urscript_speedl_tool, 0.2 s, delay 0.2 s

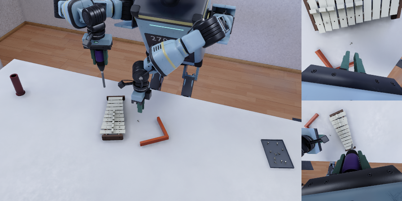R -215 672 1004, 0 100 0, -100 0 7, 38. L -45 880 932, -2 100 1, 32 0 95, 14. Base. Camera 965, 0 67 75, 100 0 0

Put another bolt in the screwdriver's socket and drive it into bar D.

speedl(in_tool([0.000, 0.000, 0.000, 0.00, 0.00, 0.00]), a=5) # right
rq_move(252) # right
speedl(in_tool([0.000, 0.001, 0.012, 0.00, 0.00, 0.00]), a=5) # left
rq_move(223) # left
set_base([0.000, 0.000, 0.00])
